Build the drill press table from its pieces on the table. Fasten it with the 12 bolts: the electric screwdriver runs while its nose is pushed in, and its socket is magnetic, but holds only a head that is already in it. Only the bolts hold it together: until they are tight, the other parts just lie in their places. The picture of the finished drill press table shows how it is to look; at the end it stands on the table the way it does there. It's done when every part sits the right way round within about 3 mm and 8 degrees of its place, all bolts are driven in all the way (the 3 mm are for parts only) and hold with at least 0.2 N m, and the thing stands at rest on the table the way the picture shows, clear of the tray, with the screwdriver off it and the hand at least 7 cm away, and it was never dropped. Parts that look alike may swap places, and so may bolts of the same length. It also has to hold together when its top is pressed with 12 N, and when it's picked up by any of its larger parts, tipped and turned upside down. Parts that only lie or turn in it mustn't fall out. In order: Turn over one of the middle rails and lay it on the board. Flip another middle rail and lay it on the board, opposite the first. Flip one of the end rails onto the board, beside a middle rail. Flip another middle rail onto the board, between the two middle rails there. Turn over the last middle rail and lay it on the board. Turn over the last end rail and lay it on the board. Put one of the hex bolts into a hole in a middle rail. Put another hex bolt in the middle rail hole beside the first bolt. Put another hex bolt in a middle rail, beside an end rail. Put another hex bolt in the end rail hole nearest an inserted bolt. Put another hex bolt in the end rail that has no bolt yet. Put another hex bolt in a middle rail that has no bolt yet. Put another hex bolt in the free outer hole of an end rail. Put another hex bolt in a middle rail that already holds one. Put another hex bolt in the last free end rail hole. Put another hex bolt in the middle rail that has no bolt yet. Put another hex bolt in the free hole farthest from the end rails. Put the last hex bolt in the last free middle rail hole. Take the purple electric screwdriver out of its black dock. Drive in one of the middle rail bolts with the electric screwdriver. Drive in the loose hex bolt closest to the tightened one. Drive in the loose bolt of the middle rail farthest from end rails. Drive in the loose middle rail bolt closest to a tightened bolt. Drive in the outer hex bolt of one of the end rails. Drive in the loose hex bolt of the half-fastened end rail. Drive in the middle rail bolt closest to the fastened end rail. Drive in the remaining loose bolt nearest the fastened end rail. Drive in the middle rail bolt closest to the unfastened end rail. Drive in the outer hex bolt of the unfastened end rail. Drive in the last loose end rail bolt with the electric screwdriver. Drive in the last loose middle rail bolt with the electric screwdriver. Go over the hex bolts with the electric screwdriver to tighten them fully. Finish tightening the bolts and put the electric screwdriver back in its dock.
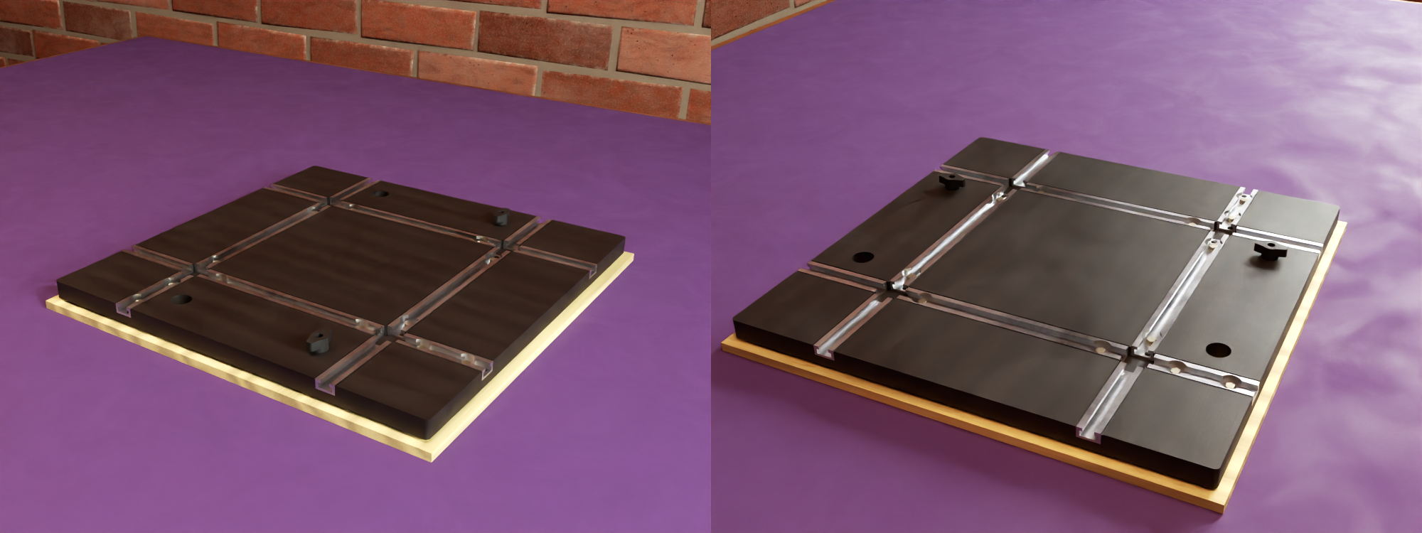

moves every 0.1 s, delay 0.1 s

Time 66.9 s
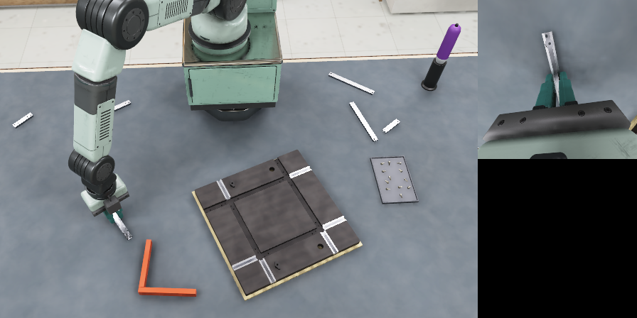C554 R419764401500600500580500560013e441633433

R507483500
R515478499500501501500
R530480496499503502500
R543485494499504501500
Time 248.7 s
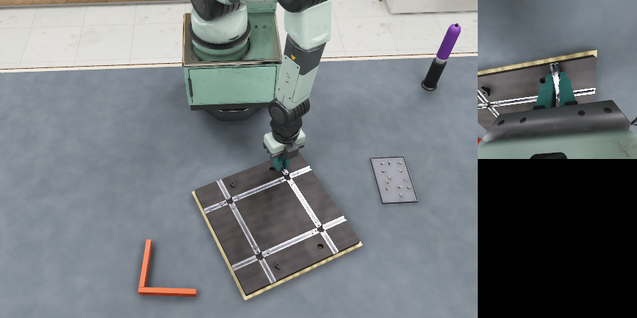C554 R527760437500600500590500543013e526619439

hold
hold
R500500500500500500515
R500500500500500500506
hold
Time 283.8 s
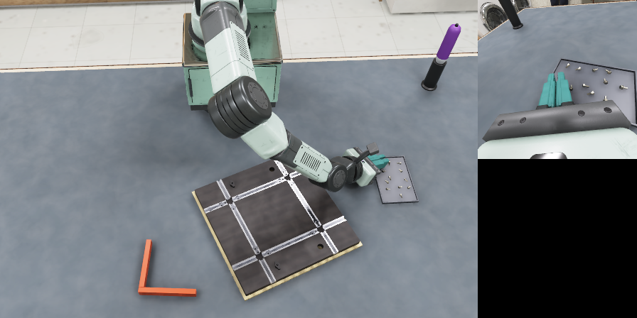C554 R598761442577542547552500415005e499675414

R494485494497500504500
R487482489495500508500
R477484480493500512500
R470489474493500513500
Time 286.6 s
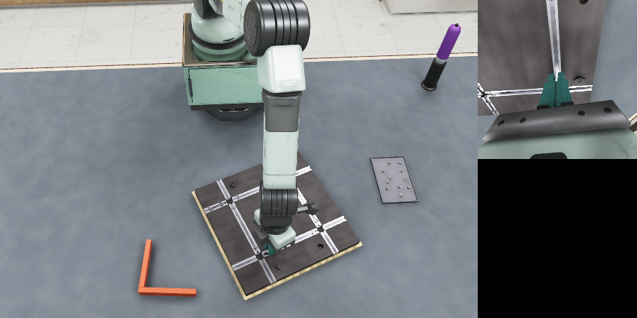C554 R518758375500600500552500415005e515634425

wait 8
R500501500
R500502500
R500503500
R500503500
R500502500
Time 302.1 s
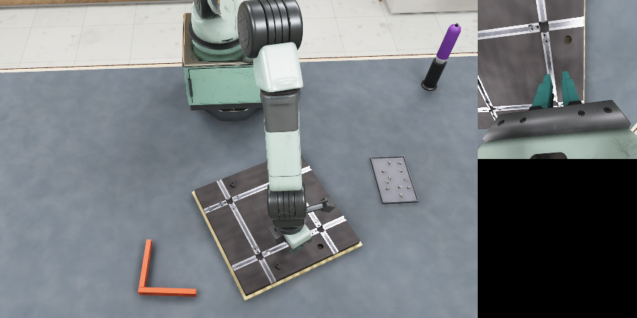C554 R533753377517598510549500413020e512634424

R548497511506502487500
R549498515506503487500
R548498517506503487500
R547497519506502488500
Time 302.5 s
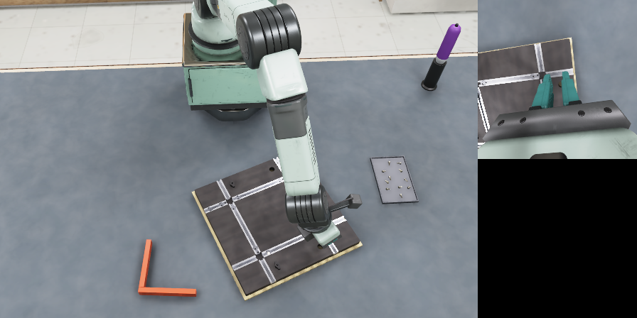C554 R556751383538590519545500411020e512639422

R547498522506502488500
R545499525506502488500
R542500528506503487500
R538500529505503487500
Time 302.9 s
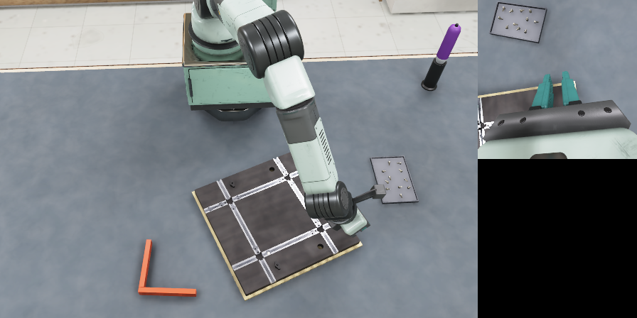C554 R577750393554580526542500409020e512643421

R536499530505502488500
R537501534506502487500
R535503534506503486500
R531505534505503486500
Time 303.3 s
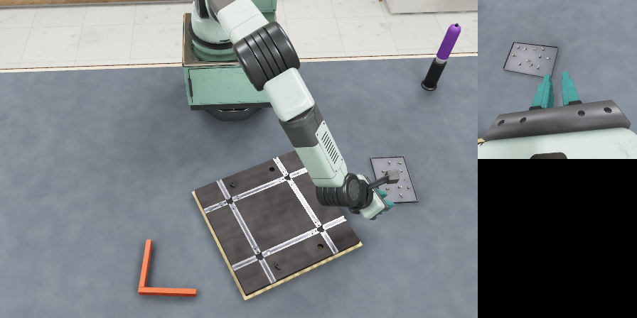C554 R593751407570566529539500408020e509650418

R528506534505503486500
R523507530505502487500
R516509522504502489500
R509510512503502491500
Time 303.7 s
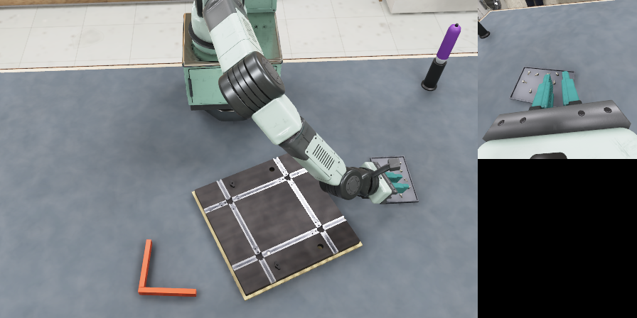C554 R605754421582548531535500406020e502667414

R504511506
R501510502
hold
hold
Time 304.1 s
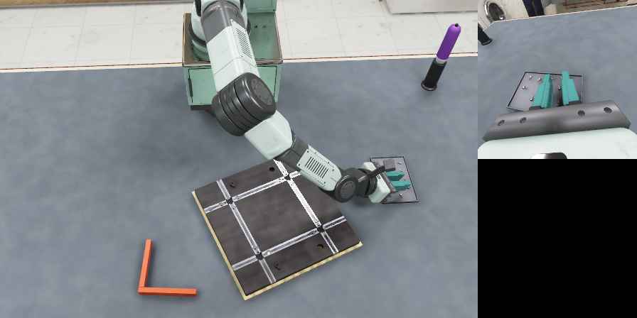C554 R606758423585542530534500406020e501674414

hold
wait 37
R500501500500501500489
R500501500500503500500
R499501499500505500500
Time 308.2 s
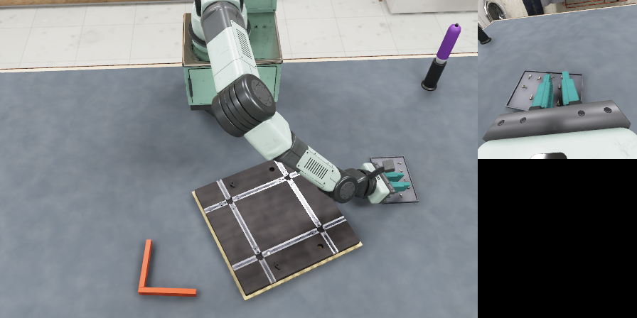C554 R606758423586542529533500406020e499675414

R499501499500505500500
R500502500501503500500
R500503500500502499500
R500505499
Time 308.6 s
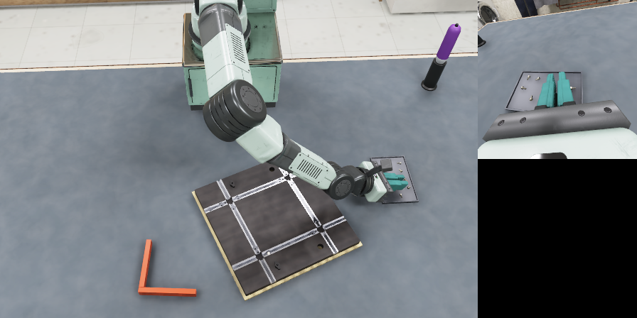C554 R606759423587542525527500404009e496677414

R500505500500500500500
R500504500
R500503500
R500503500
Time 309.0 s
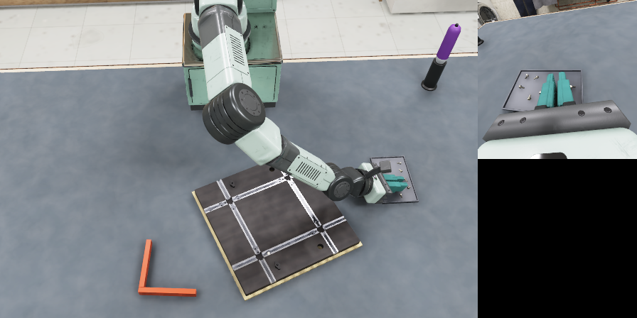C554 R606760423588542524527500404009e496680414

hold
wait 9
R500500500500500500503
R500500500500500500503
R500500500500500500503
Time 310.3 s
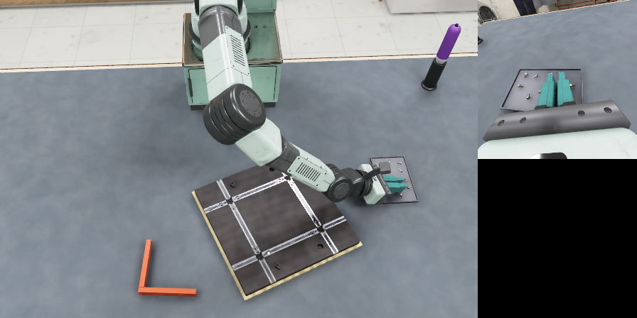C554 R606761423588542524527500404009e496680414

R500500500500500500495
hold
hold
hold
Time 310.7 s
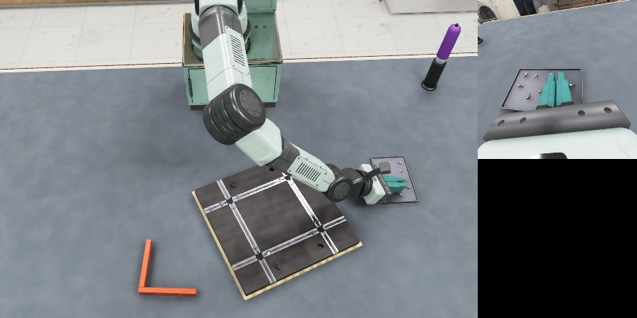C554 R606761423588542524527500404005e496680414

hold
hold
hold
hold
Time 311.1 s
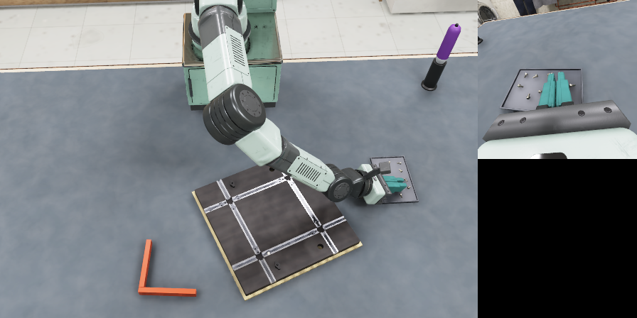C554 R606761423588542524527500404005e496680414

hold
hold
hold
hold
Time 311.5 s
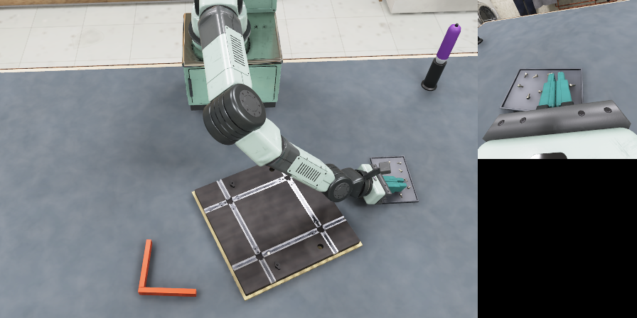C554 R606761423588542524527500404005e496680414

hold
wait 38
R500496500
R500491500500500501500
R495486497499499504500
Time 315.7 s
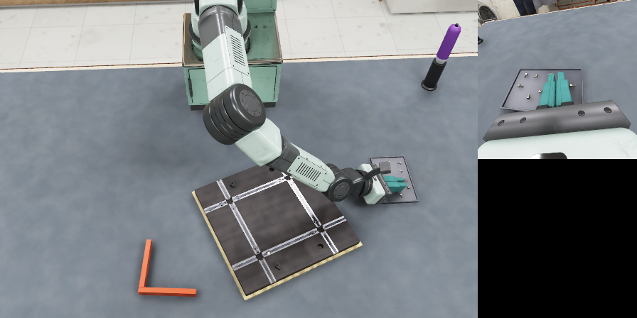C554 R606761423588542524527500404005e496680414

R489482494498496507500
R479483489497494511500
R469486485495493513500
R462490482495494513500
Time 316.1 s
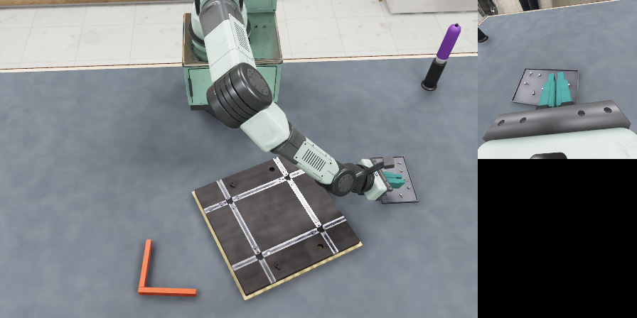C554 R601754420581552527532500405005e500663414

R459493481495494513500
R457495480495493513500
R457497481495493513500
R457497480495494512500
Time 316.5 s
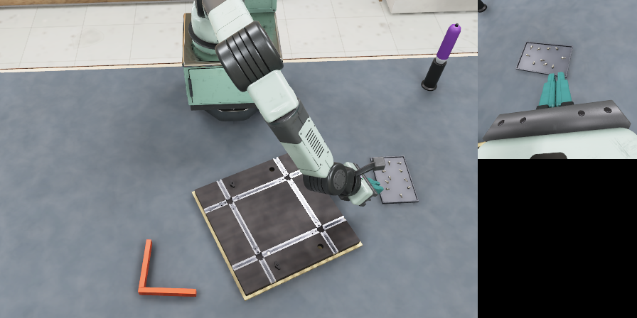C554 R581750411565570529541499409005e504640420

R457498480495494511500
R456499479494494511500
R456499480494494511500
R455499481494494511500
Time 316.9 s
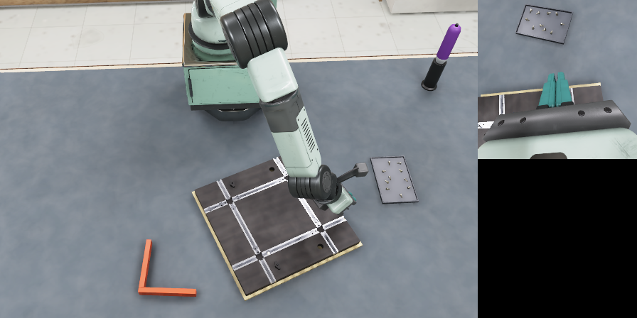C554 R562749402550582528549499413005e505633423

R456500481494494511500
R455500480493494511500
R456501480493495511500
R456502480493494511500
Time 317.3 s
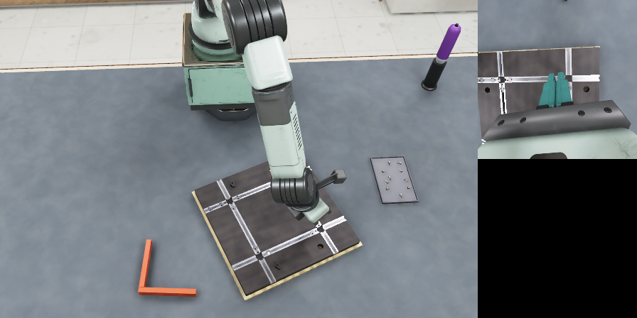C554 R542749393533591523557500418005e505629425

R457503480492494510500
R458505481492494510500
R457506481491494512500
R462507484491493511500
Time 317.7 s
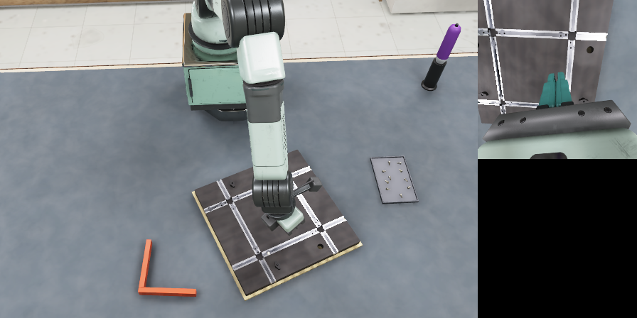C554 R523750384517598514564500423005e505628425

R468508487491494510500
R477510490492495509500
R487512494494496507500
R495511498497498503500
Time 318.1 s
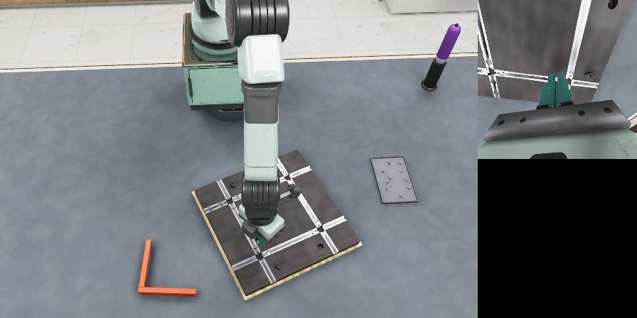C554 R511754379502600502570500429005e507629425

R498509500
R500505500
hold
hold
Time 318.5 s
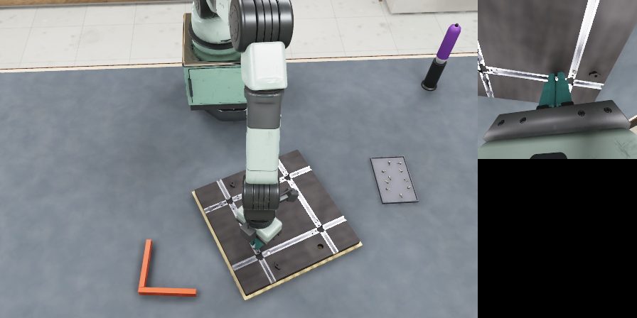C554 R510757379501600501571500430005e508631424

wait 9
R500501500
R500502500
R500502500
R500502499
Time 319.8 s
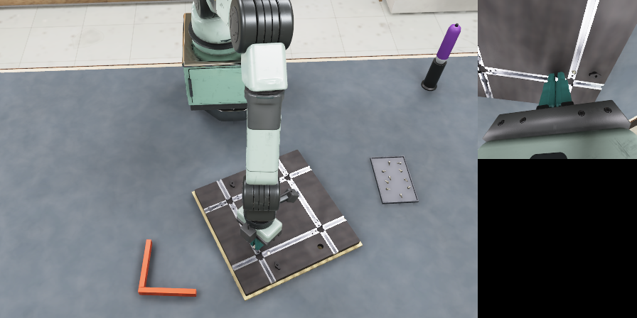C554 R510758379501600501571500430005e508631424

R500503499
R500503500
hold
R500502500
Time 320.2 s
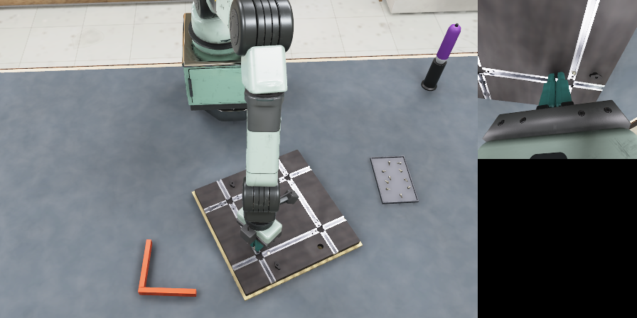C554 R510759379501600501571500430005e508632424

R500502500
R500502500
hold
hold
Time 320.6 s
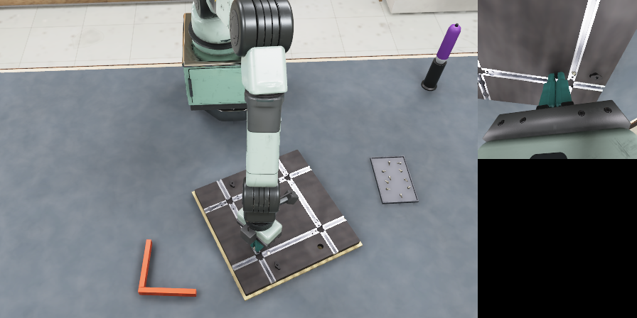C554 R510759379501600500571500430005e508633424

hold
hold
hold
hold
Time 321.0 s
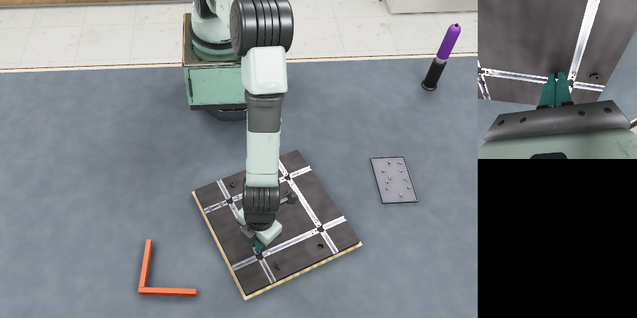C554 R510759379501600500571500430005e508633424

hold
hold
hold
R500501501
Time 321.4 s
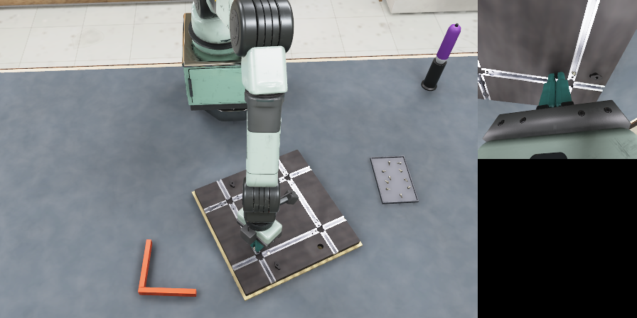C554 R510759379501600500571500430005e508633424

R500499501
hold
R500499500
hold
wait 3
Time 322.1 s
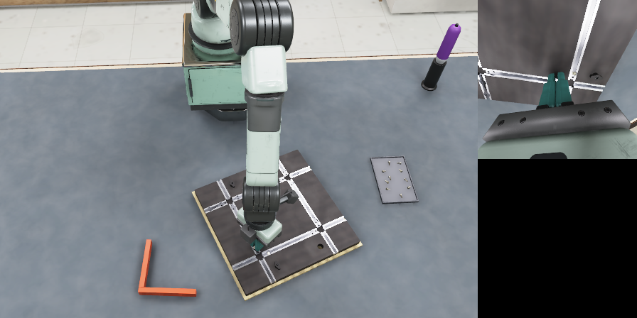C554 R510759379501600501571500430005e508632424

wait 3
R500500499
R501500499
hold
R500502500
hold
